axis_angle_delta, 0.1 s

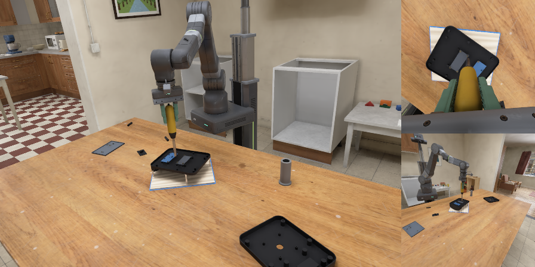R 520 372 260, -2 -2 -100, 95 -31 -1, 34. Base. Camera 930 1305 630, -46 -79 -40, -85 53 -8

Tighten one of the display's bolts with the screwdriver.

position: 0.2 0.5 0.9; gripper: 0.0
base: 0.0 0.0 0.0
